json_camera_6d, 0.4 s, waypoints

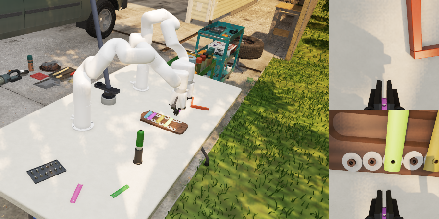R 76 14 1937, -13 87 48, -93 -28 25, 5. L 131 -56 2067, -12 85 50, 93 27 -24, 7. Camera 1010, 12 -86 -49
{"right": {"position": [0.076, 0.014, 1.937], "rotation": [-0.352, 0.416, -0.838, -0.927, -0.277, 0.252], "gripper": 0.005}, "left": {"position": [0.131, -0.056, 2.067], "rotation": [0.344, -0.441, 0.829, 0.931, 0.274, -0.241], "gripper": 0.007}}

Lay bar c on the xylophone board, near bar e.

{"right": {"position": [0.068, 0.037, 1.882], "rotation": [-0.375, 0.421, -0.826, -0.918, -0.292, 0.268], "gripper": 0.007}, "left": {"position": [0.123, -0.025, 2.001], "rotation": [0.375, -0.418, 0.828, 0.919, 0.287, -0.271], "gripper": 0.008}}
